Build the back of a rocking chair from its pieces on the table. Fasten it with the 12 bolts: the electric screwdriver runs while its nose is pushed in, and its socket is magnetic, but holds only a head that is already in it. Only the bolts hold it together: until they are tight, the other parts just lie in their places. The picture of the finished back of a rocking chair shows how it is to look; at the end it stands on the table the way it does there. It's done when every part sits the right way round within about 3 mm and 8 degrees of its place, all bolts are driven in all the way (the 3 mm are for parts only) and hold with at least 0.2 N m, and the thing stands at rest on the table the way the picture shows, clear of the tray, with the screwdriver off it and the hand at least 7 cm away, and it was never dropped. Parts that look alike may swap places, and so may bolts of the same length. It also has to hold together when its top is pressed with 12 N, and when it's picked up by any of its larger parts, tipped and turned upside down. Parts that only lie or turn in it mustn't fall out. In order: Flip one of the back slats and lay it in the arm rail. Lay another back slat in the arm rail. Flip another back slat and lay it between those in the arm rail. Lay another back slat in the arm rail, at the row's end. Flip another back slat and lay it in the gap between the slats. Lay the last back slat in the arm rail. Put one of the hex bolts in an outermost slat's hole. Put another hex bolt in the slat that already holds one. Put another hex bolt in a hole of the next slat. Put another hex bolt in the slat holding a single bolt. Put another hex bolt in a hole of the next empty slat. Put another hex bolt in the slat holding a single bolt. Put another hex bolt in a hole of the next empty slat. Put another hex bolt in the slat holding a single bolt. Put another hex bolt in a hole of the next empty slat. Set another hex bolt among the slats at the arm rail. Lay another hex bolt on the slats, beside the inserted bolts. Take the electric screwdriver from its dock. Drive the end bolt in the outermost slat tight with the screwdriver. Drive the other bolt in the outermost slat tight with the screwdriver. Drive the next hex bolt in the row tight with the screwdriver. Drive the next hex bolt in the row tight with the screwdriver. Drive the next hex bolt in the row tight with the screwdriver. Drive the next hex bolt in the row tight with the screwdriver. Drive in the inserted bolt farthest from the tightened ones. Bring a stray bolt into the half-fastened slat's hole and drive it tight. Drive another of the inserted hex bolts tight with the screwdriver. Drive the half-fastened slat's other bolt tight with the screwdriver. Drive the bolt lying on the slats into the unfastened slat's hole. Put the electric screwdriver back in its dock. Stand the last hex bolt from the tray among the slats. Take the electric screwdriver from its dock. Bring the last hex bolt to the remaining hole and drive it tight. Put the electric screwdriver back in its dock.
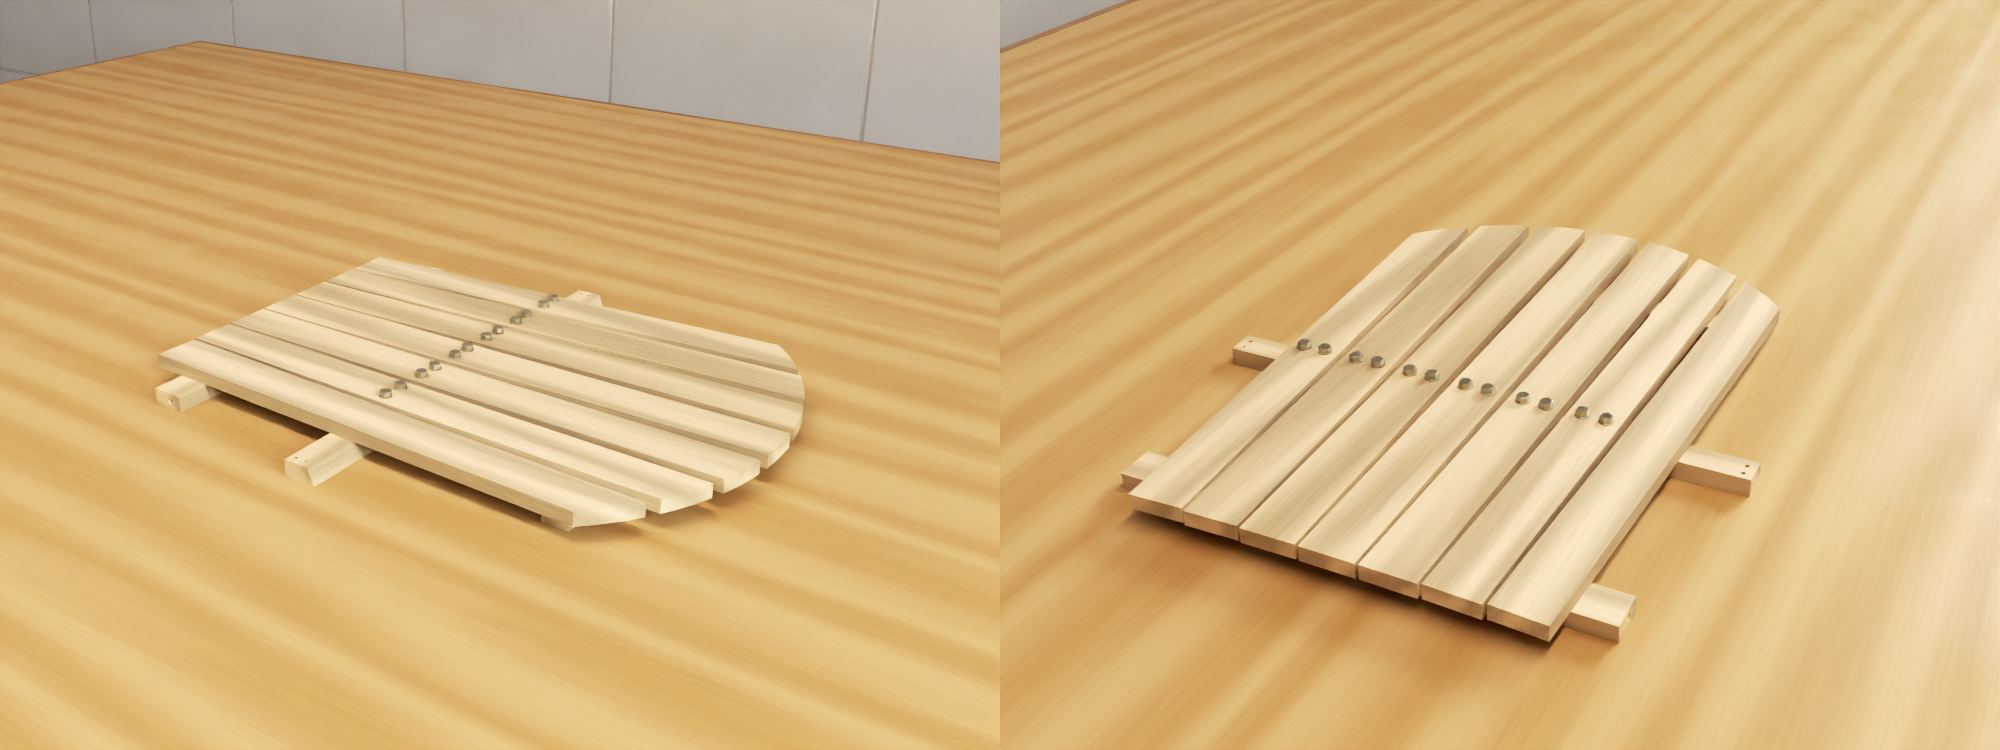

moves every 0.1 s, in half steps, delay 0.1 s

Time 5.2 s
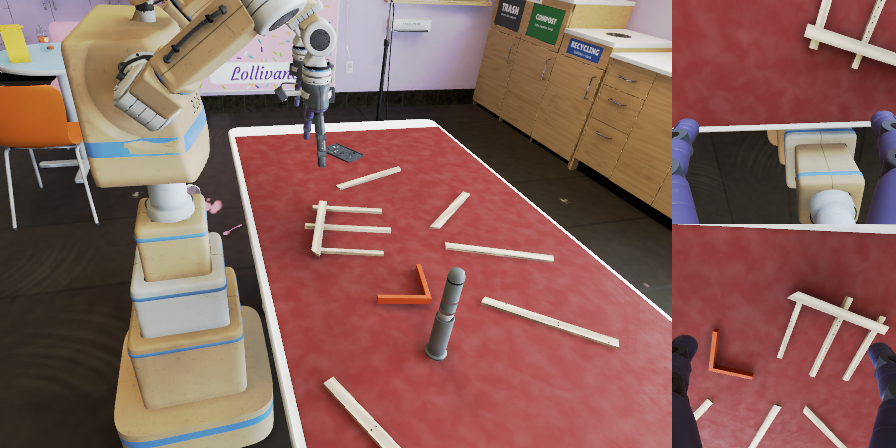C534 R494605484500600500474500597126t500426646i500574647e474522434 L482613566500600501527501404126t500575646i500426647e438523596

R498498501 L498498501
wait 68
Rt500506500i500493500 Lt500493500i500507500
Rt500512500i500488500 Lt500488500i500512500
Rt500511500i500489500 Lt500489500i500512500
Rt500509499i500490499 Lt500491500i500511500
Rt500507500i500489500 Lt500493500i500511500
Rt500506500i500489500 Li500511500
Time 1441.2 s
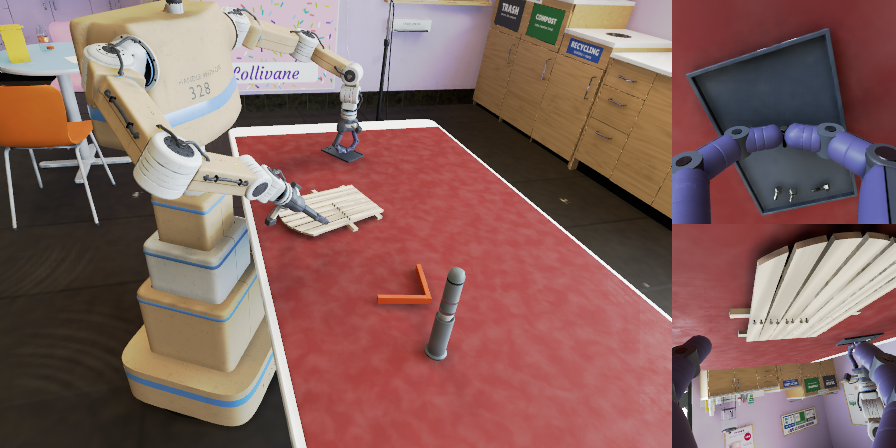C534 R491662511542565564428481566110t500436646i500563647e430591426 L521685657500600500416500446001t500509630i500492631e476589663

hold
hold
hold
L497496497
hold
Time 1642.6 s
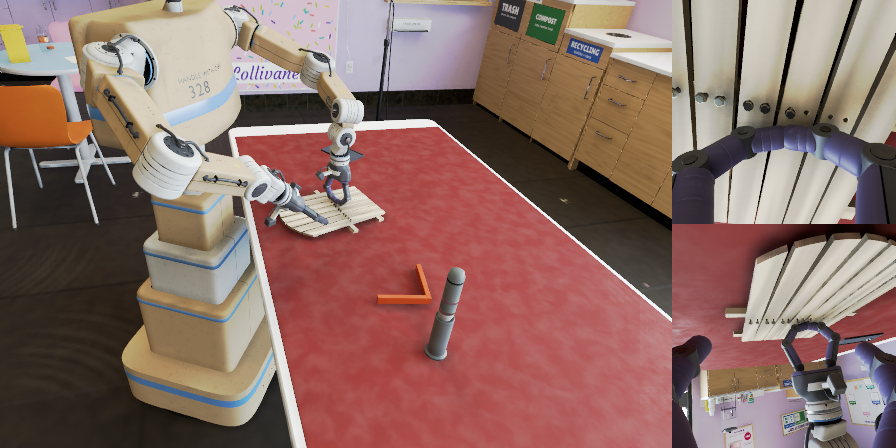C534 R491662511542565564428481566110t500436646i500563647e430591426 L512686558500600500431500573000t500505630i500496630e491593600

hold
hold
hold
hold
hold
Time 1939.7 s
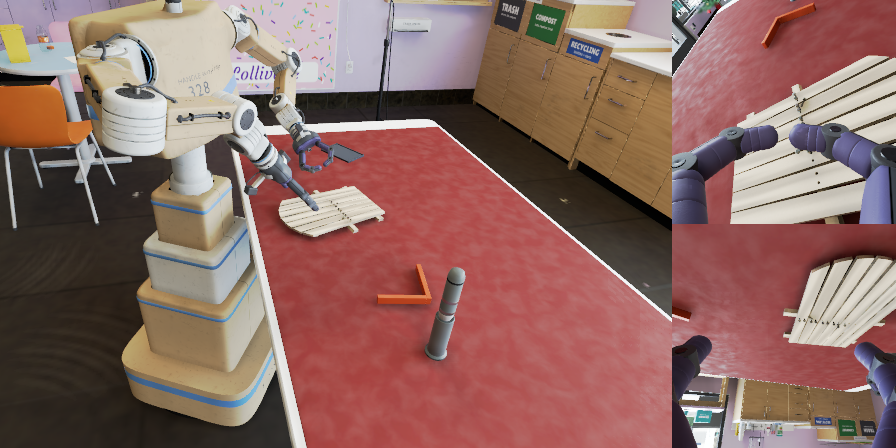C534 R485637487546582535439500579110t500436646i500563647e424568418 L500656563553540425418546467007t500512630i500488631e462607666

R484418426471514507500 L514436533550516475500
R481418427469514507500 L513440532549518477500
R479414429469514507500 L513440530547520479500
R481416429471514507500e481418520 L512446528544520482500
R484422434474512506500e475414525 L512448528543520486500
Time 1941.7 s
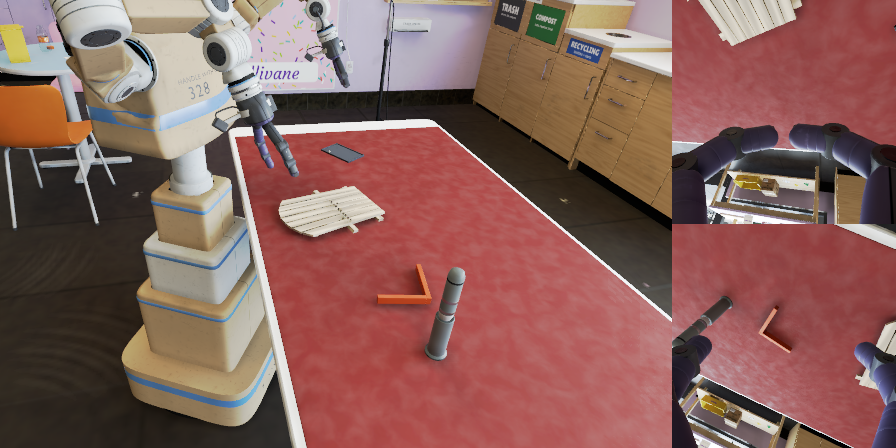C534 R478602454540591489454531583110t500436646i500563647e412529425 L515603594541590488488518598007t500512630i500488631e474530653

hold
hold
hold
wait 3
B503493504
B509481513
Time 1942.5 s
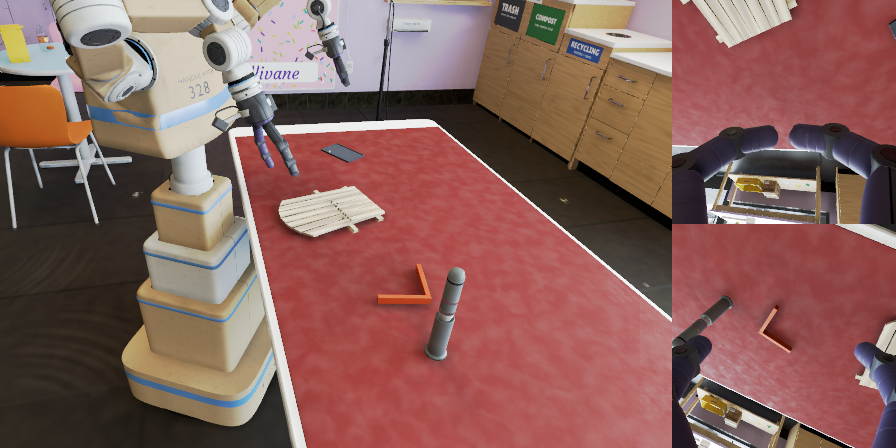C534 R478602454540591489454531583110t500436646i500563647e412529425 L515602594540591489489517598007t500512630i500488631e473528652

B516469522
B522458529
B525451533
B526449535
B525451534
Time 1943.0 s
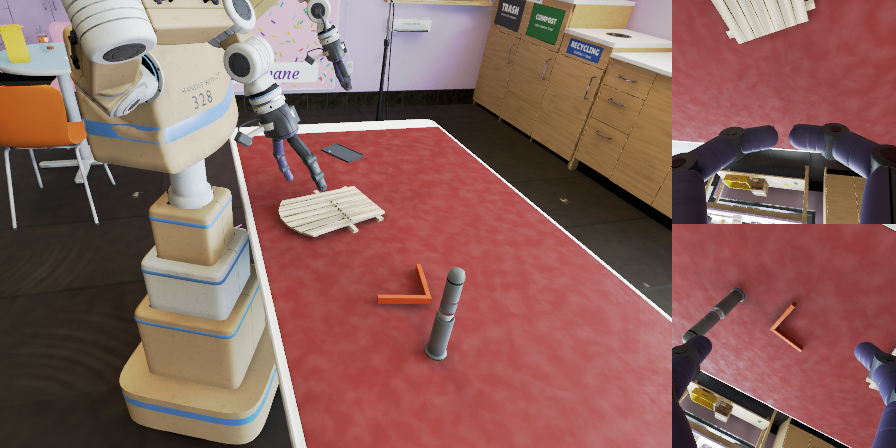C534 R492603439541591493446531579110t500436646i500563647e427530407 L516602583541591493479517596007t500512630i500488631e469528638

B522457529
B516469521
B510482513
B504490507
B504485509
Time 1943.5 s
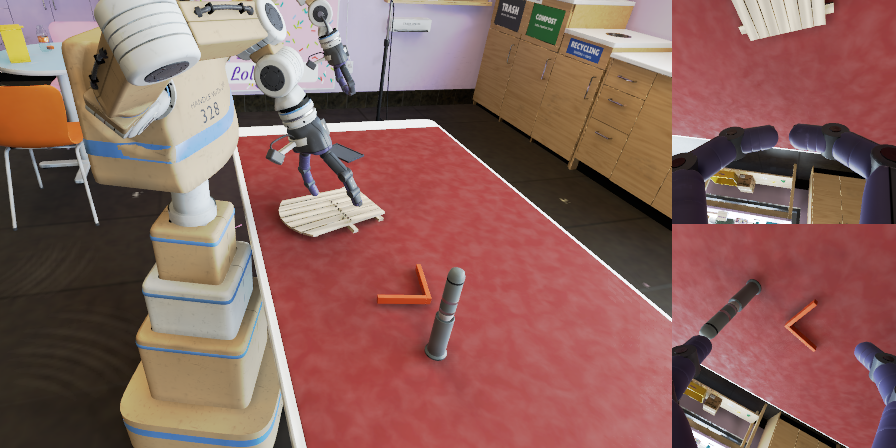C534 R505603429542591496440530574110t500436646i500563647e445529390 L517602573542591497472516594007t500512630i500488631e465529624

B508472517
B512459526
B514450532
B516444536
B516445536
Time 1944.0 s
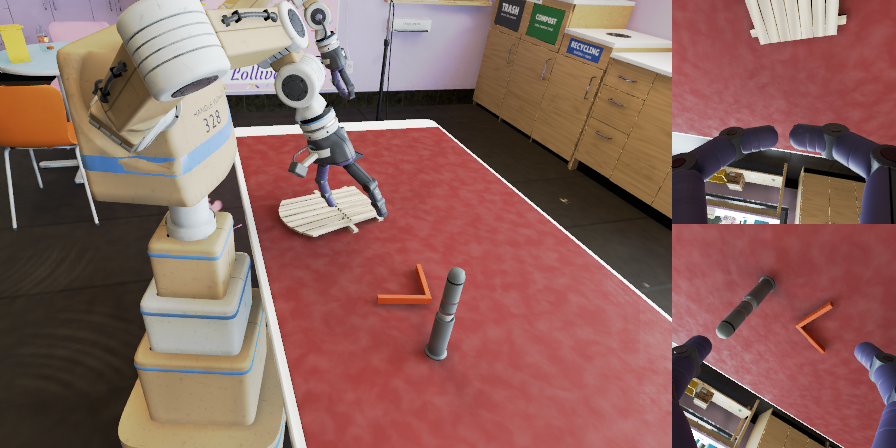C534 R516603417542591500434531569110t500436646i500563647e457530375 L515602563542591500464517592007t500512630i500488631e461528609

L497498505 B514451532
B511460525
B507473517
B503486508
B502488507
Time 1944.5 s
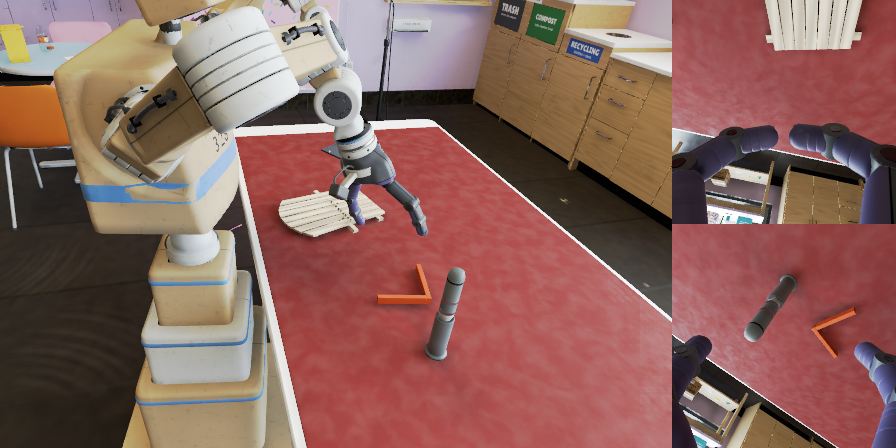C534 R528603406542591504428531562110t500436646i500563647e476529358 L515602551542591504455517588007t500512630i500488631e455529592

B502479513
B503465522
B505452530
B506444534
B506443535
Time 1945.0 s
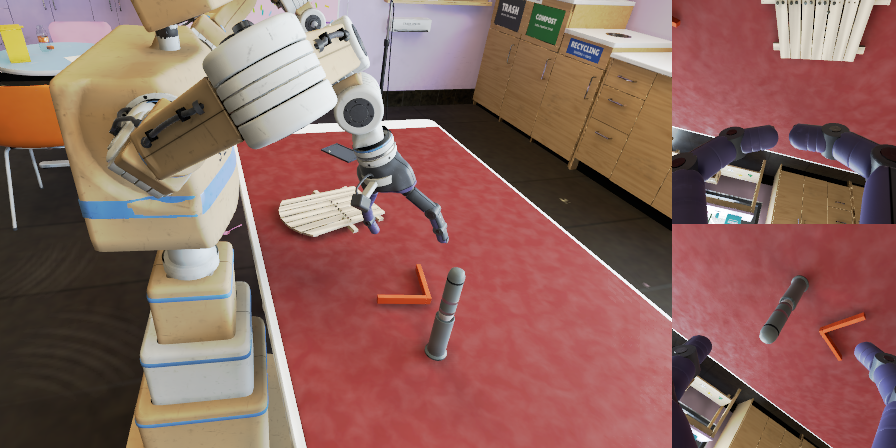C534 R536602398542591507424531557110t500436646i500563647e486530346 L512602541541591507449517584007t500512630i500488631e451528578

B506446534
B505454528
B503465521
B502480512
hold
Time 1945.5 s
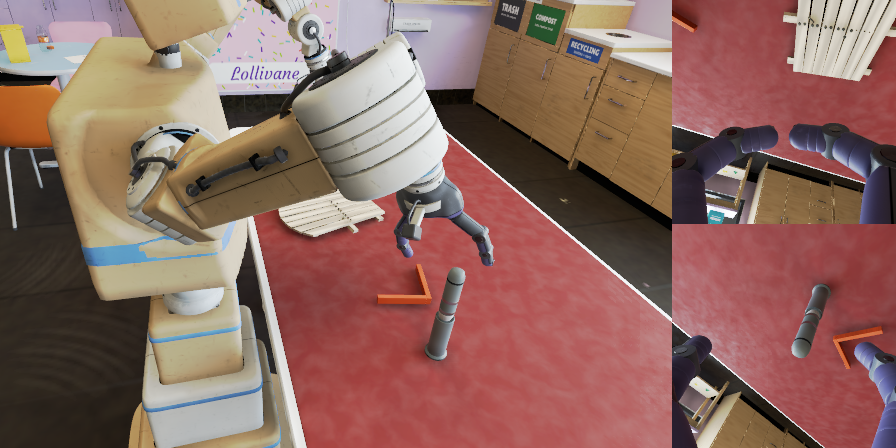C534 R548603386540591511418531549110t500436646i500563647e506529329 L509602526540591511440517579007t500512630i500488631e444529556

hold
hold
hold
hold
hold
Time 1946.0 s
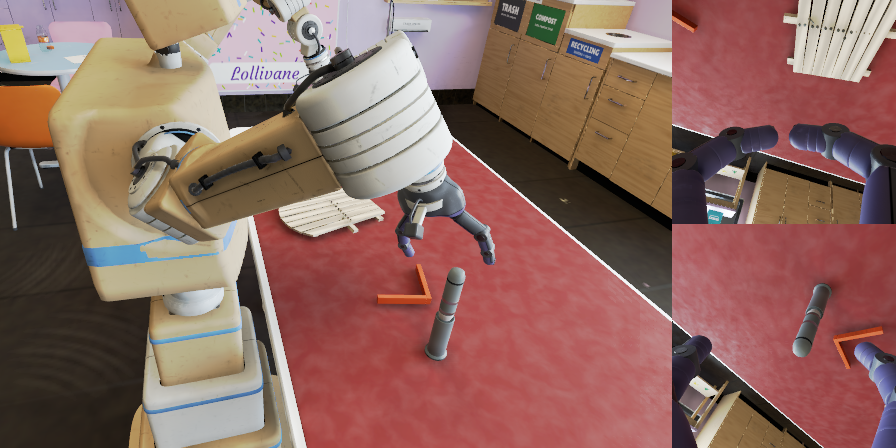C534 R548602386541591511418531548110t500436646i500563647e507529328 L509602527540591511440517578007t500512630i500488631e444528554

hold
hold
hold
hold
hold
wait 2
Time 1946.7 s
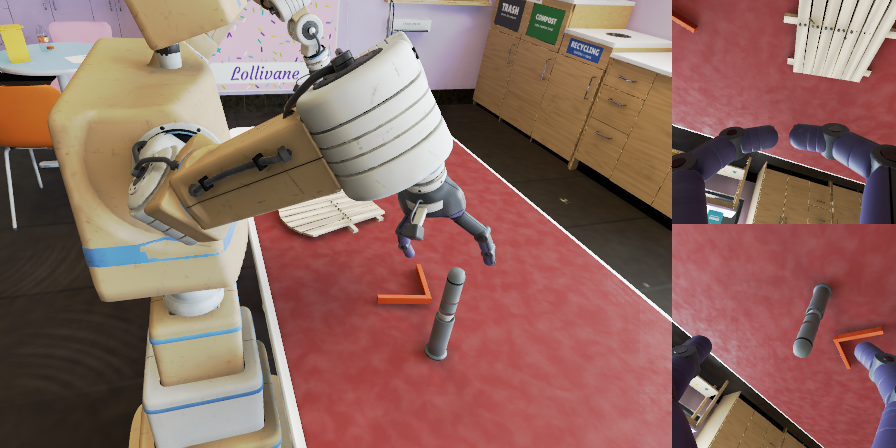C534 R548602386541591511418531548112t500435646i500564647e507529328 L509602526540591511440517578007t500512630i500488631e444529554

Rt500499500i500501500
Rt500497500i500503500
Rt500493500i500507500
Rt500493501i500509500
Rt500494500i500508500
Rt500496500
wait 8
R500500502500500502500t500505500i500495500
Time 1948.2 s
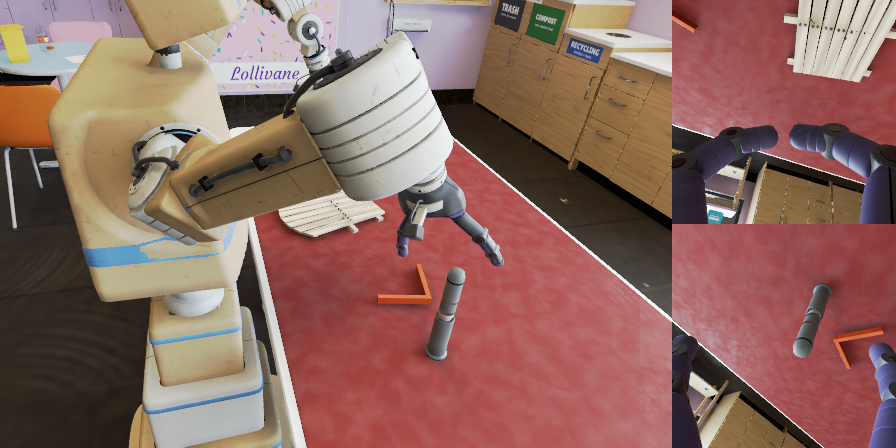C534 R548602386541591511418531548126t500426646i500574647e507529328 L509602526540591511440517578007t500512630i500488631e444529554

R505506512499500506500e507492520
R514516524497500512500t500511500i500488500e516486543
R528528544495500519500t500510500i500489500
R539540559493500527500t500509500i500489500
R546550570490500532500t500506500i500489500
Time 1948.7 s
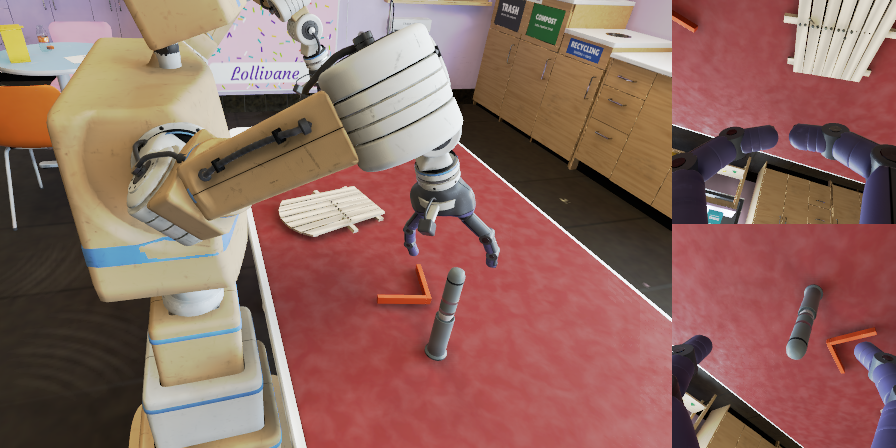C534 R553607393530595508415522548106t500438647i500561647e511527336 L509602526540591511440517578007t500512630i500488631e444528554

R548552570490500532500t500505500i500489500
R544548563492500531500t500505500i500489500
R535538550494500523500t500506500i500489500
R522524535496500516500t500507500i500490500
R511514521500500508500t500508500i500496500
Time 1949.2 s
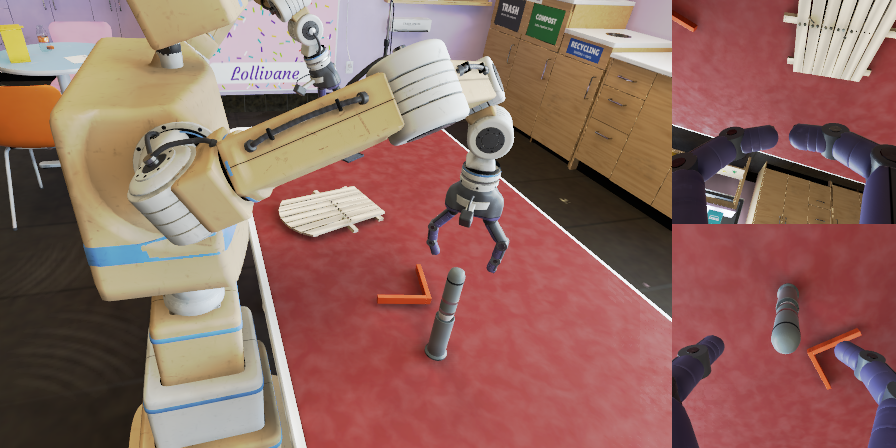C534 R564620409502600500412502547082t500447647i500545647e522536369 L509602527540591511440517578007t500512630i500488631e444528554

R504504509t500508500i500496500
Rt500508500
Rt500499499i500494499
R499498498500500500500t500509499i500479497
Rt500521496i500466491
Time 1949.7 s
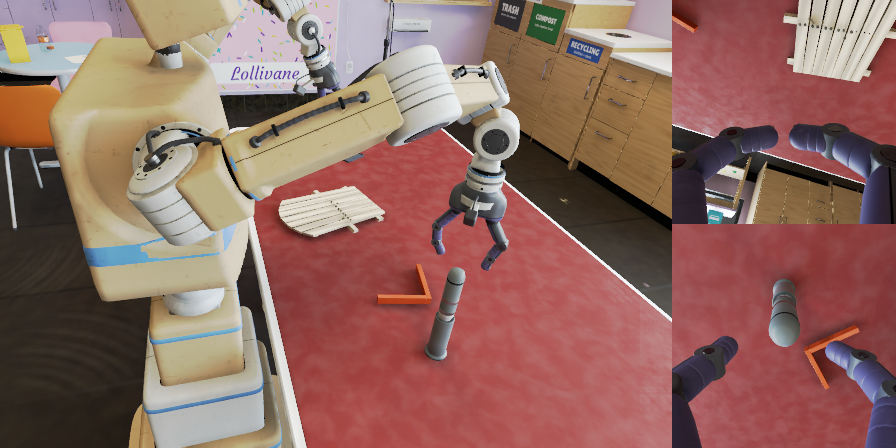C534 R565621411500600500412500547067t500455646i500538646e522539376 L509602527540591511440517578007t500512630i500488631e443528554

R497498497t500524496
Rt500495500i500516502
hold
hold
Rt500495501
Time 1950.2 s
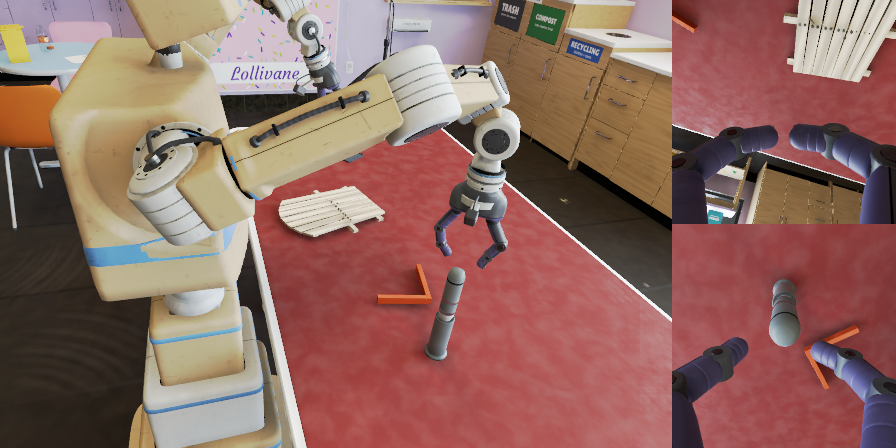C534 R565621411500600500412500547055t500462645i500533646e522539376 L509602527540591511440517578007t500512630i500488631e443528554

hold
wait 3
R497500497
R496506499
R496518499500500498500
R498530501
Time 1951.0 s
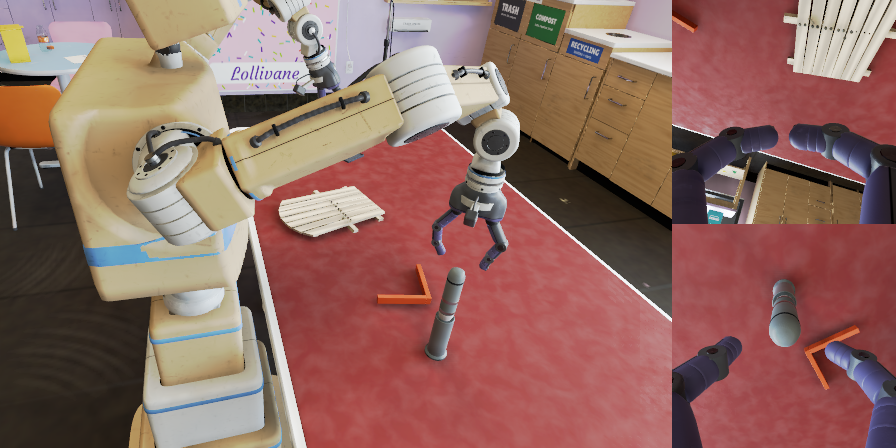C534 R565622411500600500412500547063t500460646i500539646e523540376 L509602527540591511440517578007t500512630i500488631e443528554

R500544502
R500556502
R500564500
R499570498500500498500
R497568497
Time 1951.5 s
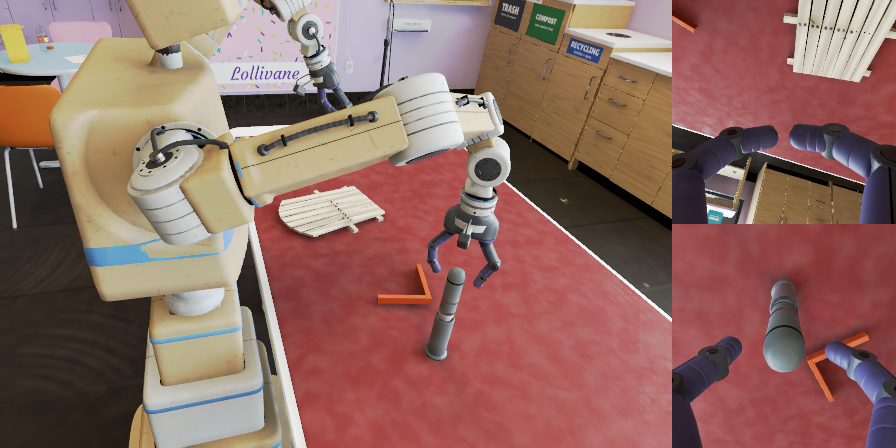C534 R566635413500600500412500547063t500460646i500540646e526548377 L509602527540591511440517578007t500512630i500488631e443528554

R497562497
R497550497
R497536497
R497518497
R497506497
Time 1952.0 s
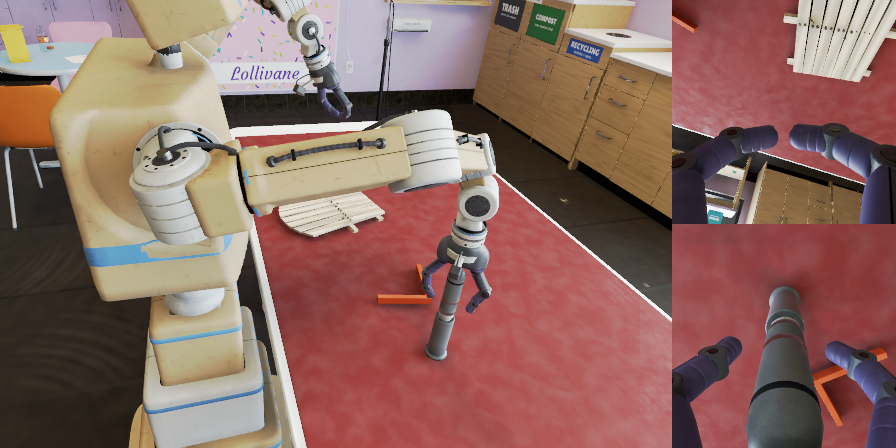C534 R565651412501600500412500547063t500460646i500540646e528557377 L509602527540591511440517578007t500512630i500488631e443528554

hold
hold
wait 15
R497500497
R497504497
R497506497
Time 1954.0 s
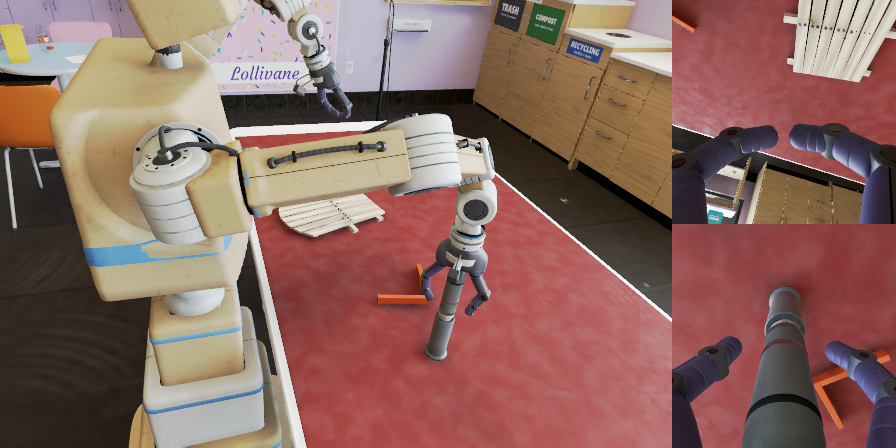C534 R565652412501600500412501547063t500460646i500540646e528558377 L509602527540591511440517578007t500512630i500488631e443528554

R499506498
R499508498
R497508497
R497508497
R497496497
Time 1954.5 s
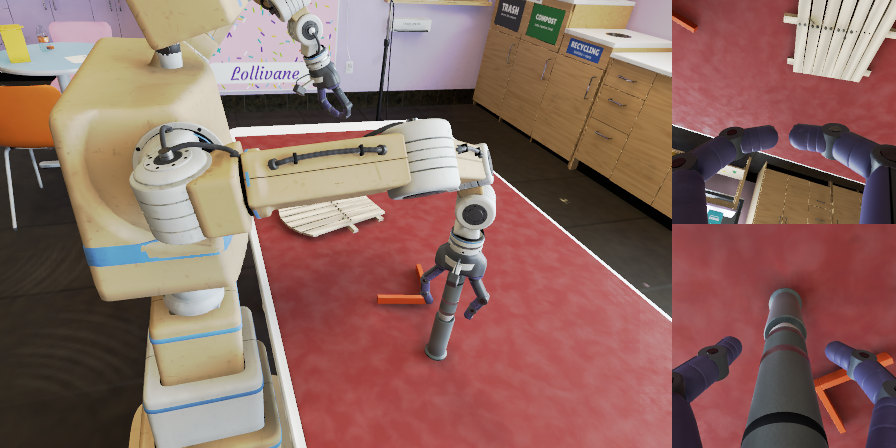C534 R565654412501600500412501547063t500460646i500540646e528560377 L509602527540591511440517578007t500512630i500488631e443528554

hold
hold
hold
hold
hold
hold
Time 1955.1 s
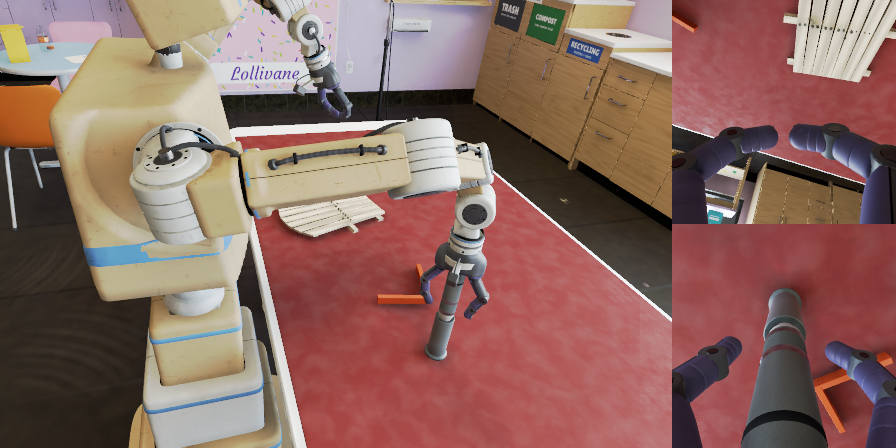C534 R565654412501600500412501547063t500460646i500540646e528559377 L509602527540591511440517578007t500512630i500488631e443528554

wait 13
R496498493
hold
hold
R497498495
hold
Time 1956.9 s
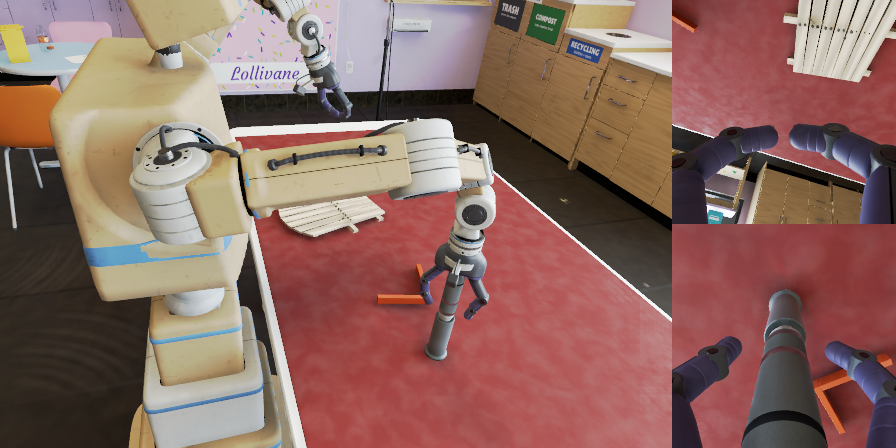C534 R565654412501600500412501547063t500460646i500540646e528559376 L509602527540591511440517578007t500512630i500488631e443528554

hold
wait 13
R498498500
R500498502
hold
hold
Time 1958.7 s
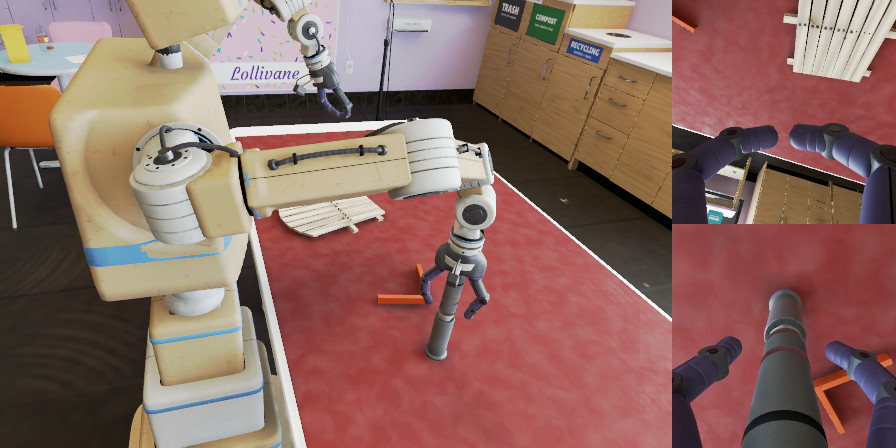C534 R565654412501600500412501547063t500460646i500540646e528559376 L509602527540591511440517578007t500512630i500488631e443528554

R499498498
hold
hold
hold
hold
hold
hold
hold
hold
hold
hold
hold
hold
hold
hold
hold
hold
R499498498
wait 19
R499498498
hold
hold
hold
hold
hold
hold
hold
hold
hold
hold
hold
hold
hold
hold
hold
hold
hold
Rt500505500i500495500
hold
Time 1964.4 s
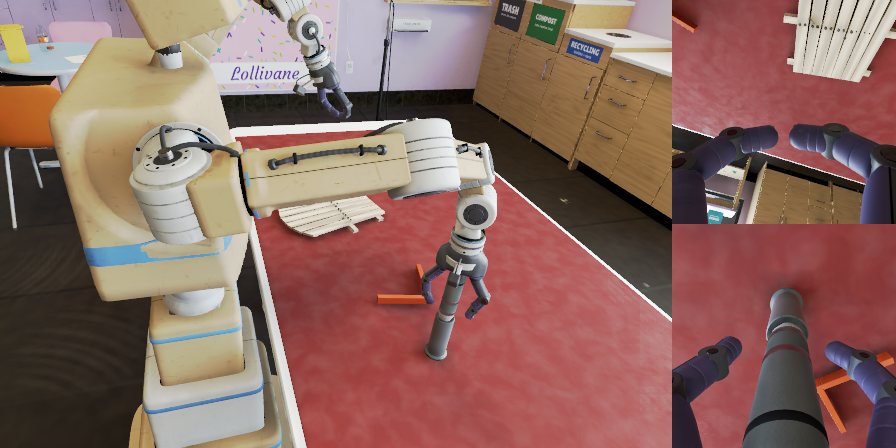C534 R566654412501600500412501547063t500460646i500540646e528559377 L509602527540591511440517578007t500512630i500488631e443528554

Rt500505500
Rt500505500i500495500
Rt500505500i500495500
Rt500505500
Rt500505500i500496500
Rt500505500i500495500
